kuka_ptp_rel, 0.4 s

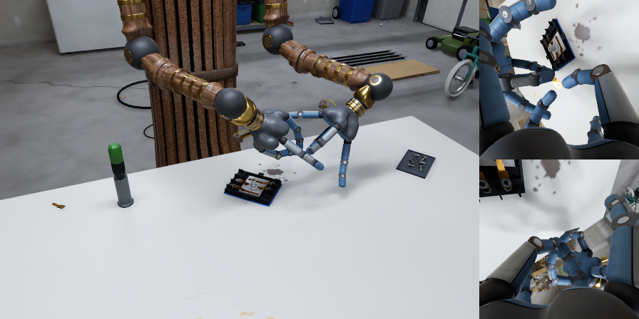R joints -7 2 -16 89 47 -73 -79, 517 154 135, 0 76 -65, -10 65 75, 0, tips 0 -7 178, 115 0 177, 1 8 178, -116 0 177. L joints -8 4 28 86 45 -105 -56, 536 184 123, 0 -76 -65, -75 43 -50, 22, tips 0 21 162, 141 0 161, 0 -21 163, -139 0 164. Torso joints 583. Base. Camera 1364 -362 745, -77 30 -56, 36 93 1

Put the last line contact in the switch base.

R: PTP_REL {A1 0.21, A2 -1.73, A3 -0.06, A4 4.95, A5 -9.69, A6 -3.57, A7 1.19}
R: SET_thumb({thumb_x 0.0, thumb_y 0.8, thumb_z -1.0})
L: PTP_REL {A1 1.82, A2 0.23, A3 1.27, A4 4.92, A5 -5.68, A6 -4.39, A7 14.92}
L: GRIP(24.6)
L: SET_thumb({thumb_x 0.0, thumb_y 1.2, thumb_z 0.4})
L: SET_index({index_x 1.0, index_y 0.0, index_z -0.5})
L: SET_middle({middle_x 0.0, middle_y -2.0, middle_z 0.5})
L: SET_ring({ring_x -1.6, ring_y 0.0, ring_z -1.0})
